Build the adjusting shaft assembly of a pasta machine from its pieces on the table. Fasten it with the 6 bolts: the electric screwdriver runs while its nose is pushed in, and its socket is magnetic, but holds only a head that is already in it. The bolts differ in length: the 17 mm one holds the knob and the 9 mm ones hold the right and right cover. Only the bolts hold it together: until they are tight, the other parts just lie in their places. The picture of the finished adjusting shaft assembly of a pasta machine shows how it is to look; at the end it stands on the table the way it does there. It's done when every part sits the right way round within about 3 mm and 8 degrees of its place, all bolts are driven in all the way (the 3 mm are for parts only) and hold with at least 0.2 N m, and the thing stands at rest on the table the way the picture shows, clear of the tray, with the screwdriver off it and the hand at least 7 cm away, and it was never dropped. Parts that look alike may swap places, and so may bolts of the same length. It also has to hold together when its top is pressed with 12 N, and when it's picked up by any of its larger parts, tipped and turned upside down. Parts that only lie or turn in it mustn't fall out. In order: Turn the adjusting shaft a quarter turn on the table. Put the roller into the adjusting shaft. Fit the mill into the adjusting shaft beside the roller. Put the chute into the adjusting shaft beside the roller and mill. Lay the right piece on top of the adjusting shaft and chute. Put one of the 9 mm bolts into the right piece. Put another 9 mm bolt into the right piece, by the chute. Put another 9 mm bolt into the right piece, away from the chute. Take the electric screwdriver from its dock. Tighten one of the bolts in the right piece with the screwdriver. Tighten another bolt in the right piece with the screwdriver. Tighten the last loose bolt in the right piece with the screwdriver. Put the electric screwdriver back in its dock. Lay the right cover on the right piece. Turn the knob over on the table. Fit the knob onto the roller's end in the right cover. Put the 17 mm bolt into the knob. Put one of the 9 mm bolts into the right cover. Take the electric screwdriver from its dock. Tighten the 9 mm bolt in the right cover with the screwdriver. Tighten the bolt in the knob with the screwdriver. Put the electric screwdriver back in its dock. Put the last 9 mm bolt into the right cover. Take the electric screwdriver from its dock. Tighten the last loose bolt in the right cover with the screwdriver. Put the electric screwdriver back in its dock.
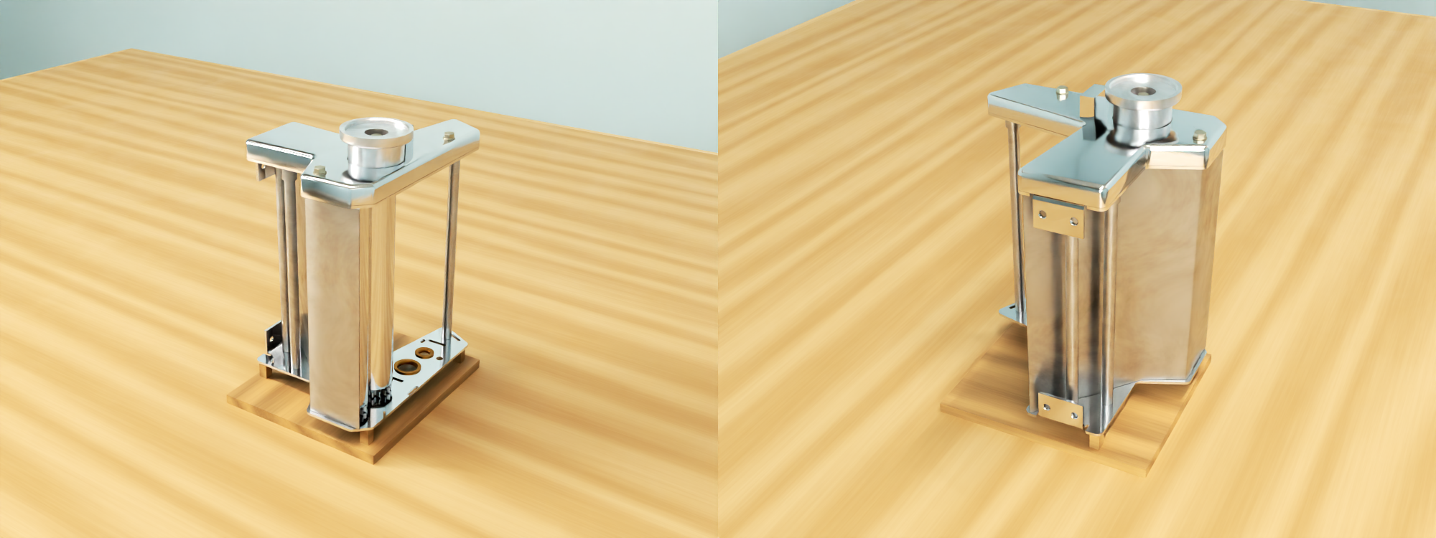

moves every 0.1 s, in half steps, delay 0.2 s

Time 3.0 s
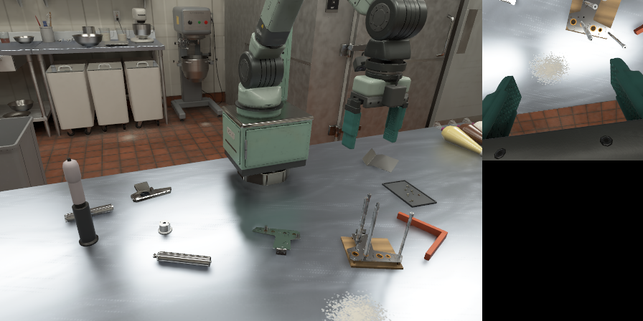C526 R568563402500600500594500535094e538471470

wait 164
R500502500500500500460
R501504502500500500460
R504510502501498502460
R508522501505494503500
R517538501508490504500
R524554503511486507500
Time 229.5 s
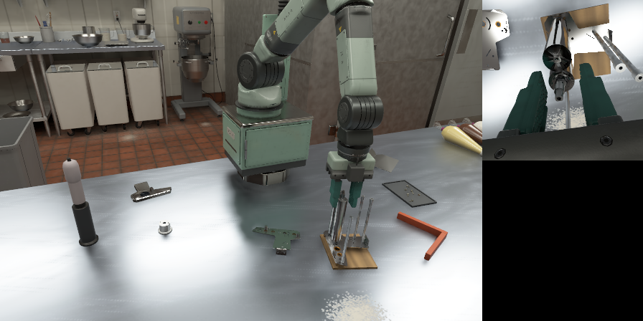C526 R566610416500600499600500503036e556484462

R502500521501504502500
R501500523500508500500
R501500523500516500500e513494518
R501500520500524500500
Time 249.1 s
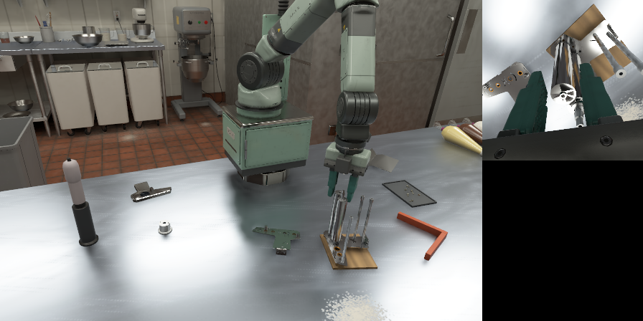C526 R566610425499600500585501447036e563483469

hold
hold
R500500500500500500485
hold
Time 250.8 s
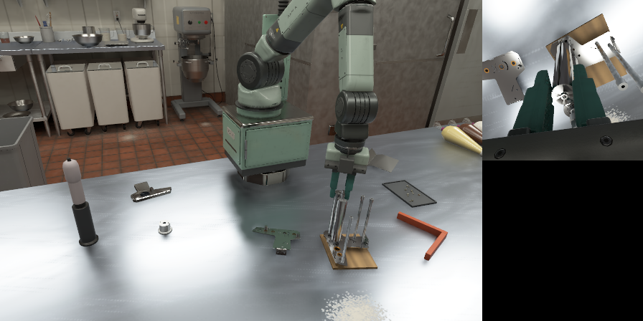C526 R566610425499600500597501474024e560482468

R497502500500462500500
R496500501500462500500
R496500501501460502500
R496500501501462502500
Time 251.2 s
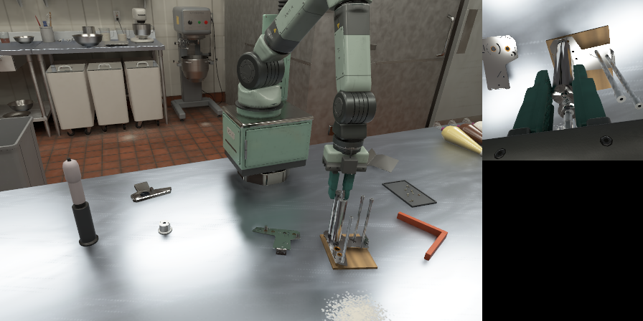C526 R565610425500600500600500502024e556481466

R497500500500462500500
R497500500500462500500
R497500500500462500500
R497500500500464500500
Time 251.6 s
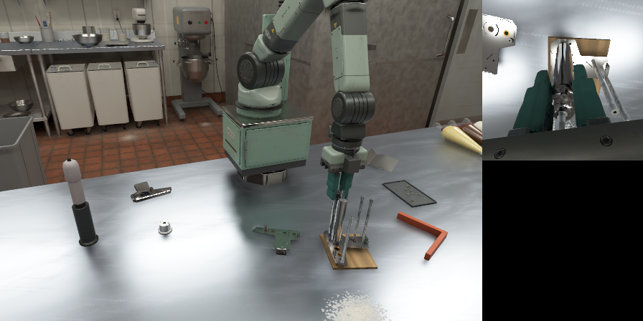C526 R565610425500600500595500530024e553480465

R496500501500466500500
R498500501500472500500
R498500501500482500500
R500500500500488500500
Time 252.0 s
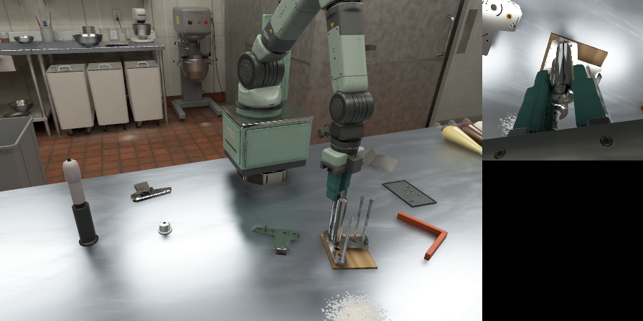C526 R564610425500600500583500555024e550480463

hold
hold
hold
hold
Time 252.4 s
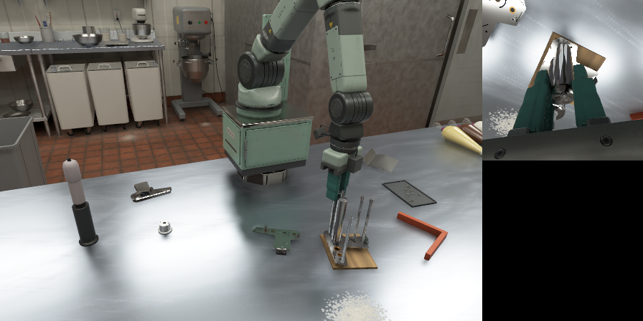C526 R564610425500600500578500563024e549480463

hold
hold
hold
hold
hold
R500500500500500500500
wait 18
R502500499
hold
R502500499
hold
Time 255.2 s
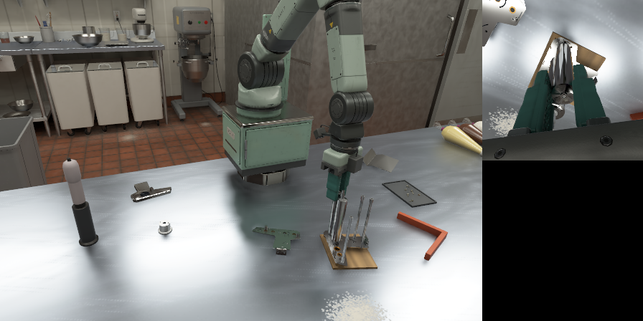C526 R564610425500600500578500563024e549480463

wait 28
R500500500500500500515
R500500500500500500512
hold
hold
hold
hold
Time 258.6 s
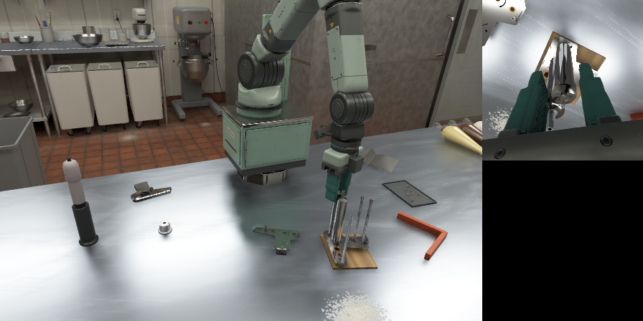C526 R564610425500600500578500563036e550480463

R500500500500502500500
R502500499500506500500
R502500499500514500500
R500500497500522500500
R502500496500528500500
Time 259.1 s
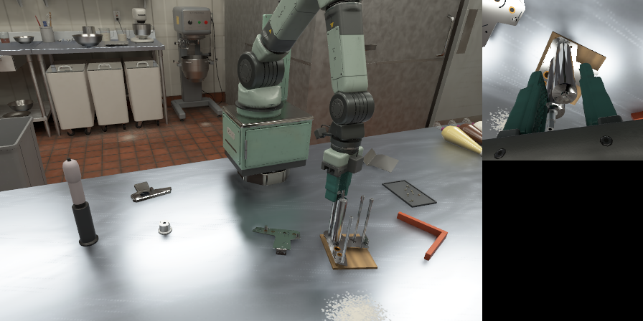C526 R564610425500600500579500562036e550480463

R503500495500534500500
R503500495500536500500
R503500495500538500500
R502500493500536500500
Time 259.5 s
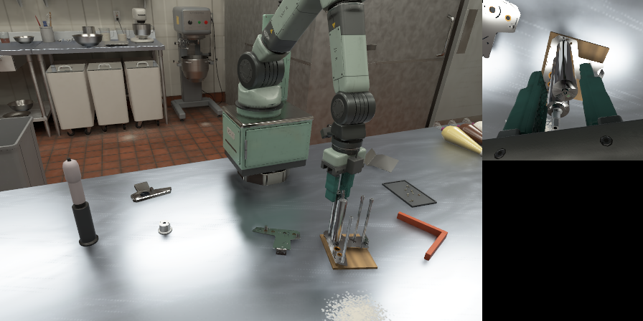C526 R565610424500600500590500544036e552481464

R502500493500534500500
R501498489500532500500
R503498485500526500500
R502500477499518498500
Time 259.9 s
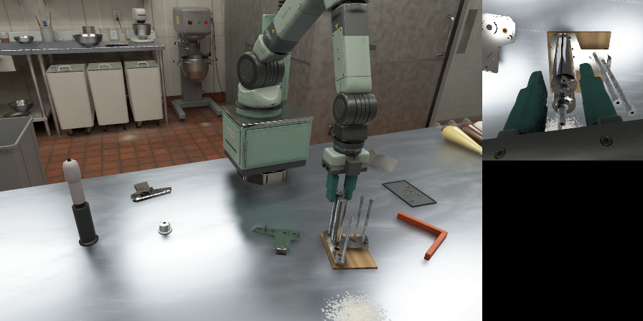C526 R565610423499600500598501518036e555481464

R501500473500510500500
R499500477
R500500484
R499500490
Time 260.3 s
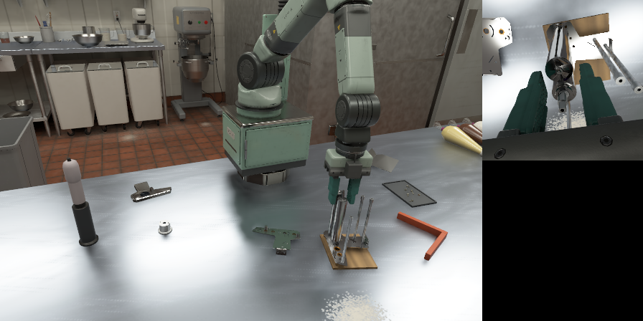C526 R565610418500600500600500504036e556483463

R499500496
hold
R500500500500500500487
hold
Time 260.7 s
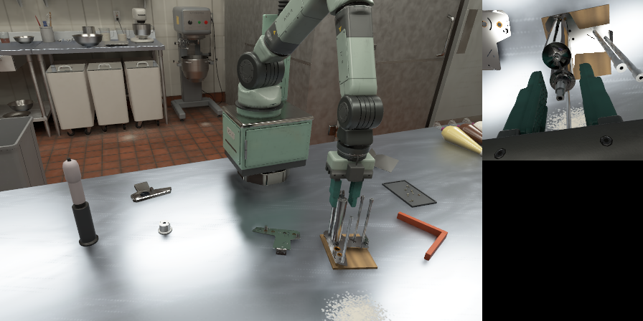C526 R565610416499600500600501504036e556484462

hold
hold
hold
hold
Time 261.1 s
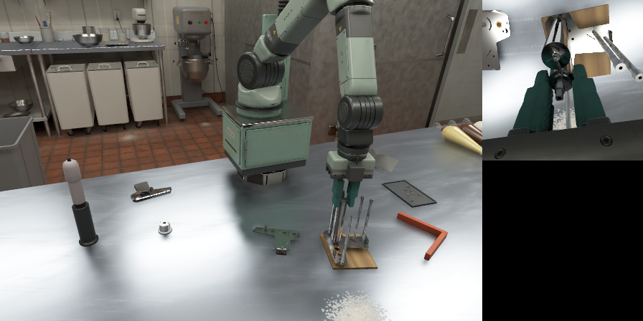C526 R565610416500600500600500504024e556484462

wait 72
R499500498498500501512
hold
R500500500500500500500
hold
R501496502
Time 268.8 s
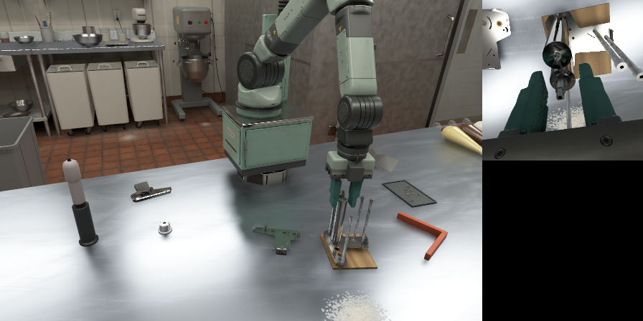C526 R565610416499600499600501504036e556484462

R501488502
R500478500
R500466500
R501456502
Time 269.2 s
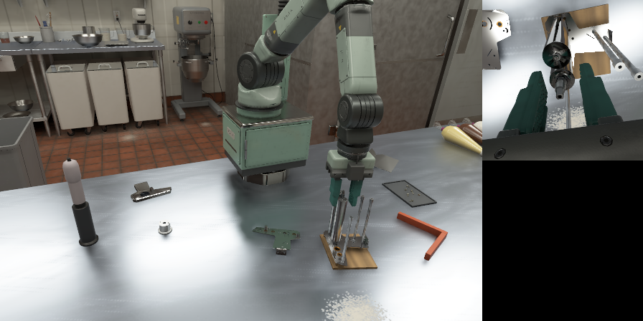C526 R565609416500600500600501504036e556483463

R501452502
R502460499
R502470499
R500482500
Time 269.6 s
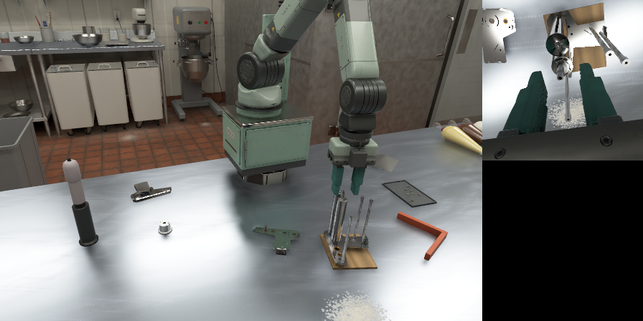C526 R565600416500600500600500504036e554479468

hold
hold
hold
hold
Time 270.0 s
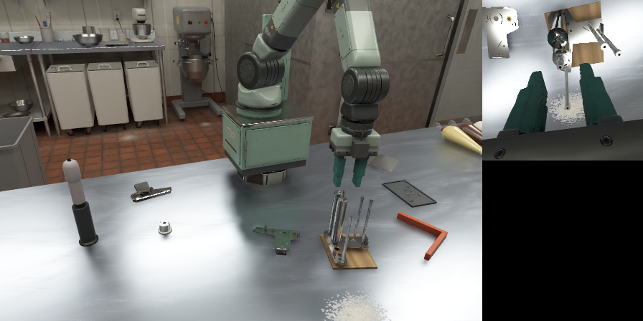C526 R566596416499600500600501504036e553476470

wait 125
R501500502500500500480
R503500503
R509500511499502498500
R522500520499504496500
R537498534498504494500
R550496550496506493500
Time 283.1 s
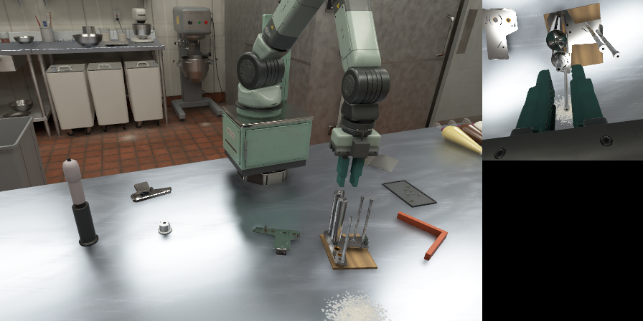C526 R566596417500600499600500503016e553476471

R560496565498510491500
R564502572498510491500
R562506573497510490500
R561512575497510490500
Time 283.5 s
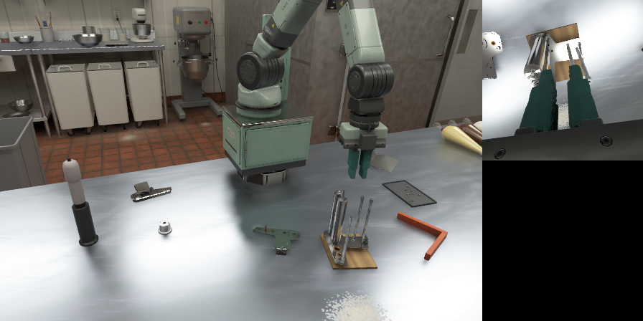C526 R577595427505600497600495498016e555473477

R559518576498510491500
R558526577498510491500
R556528576498510491500
R555528574496510493500
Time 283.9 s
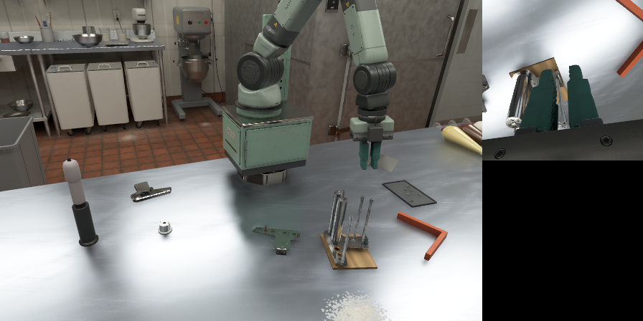C526 R590598443511599494599488491016e558471485

R556528576496510493500
R556526581496510493500
R554526582496510493500
R553526584496510493500
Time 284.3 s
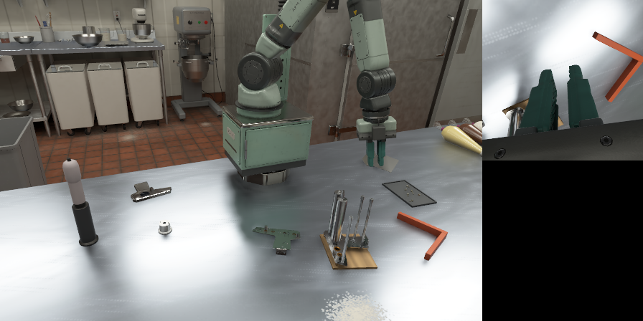C526 R602604459516598490597482483016e565473491

R550526586495510491500
R546522585495510491500
R544520586495510491500
R543520584495510488500
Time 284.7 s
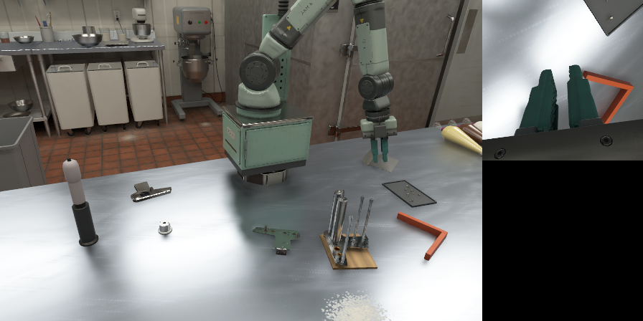C526 R613610478521597486594476477016e575477501

R540522584495510488500
R537520584495510488500e525524560
R537518587494510487500
R537520590494510487500
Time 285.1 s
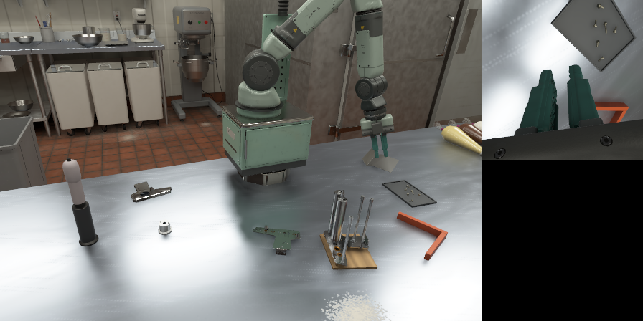C526 R622614496527594480590468470016e582481515

R535522591494510487500e521534568
R533522588494510484500
R530520588494510484500
R527522590496510483500
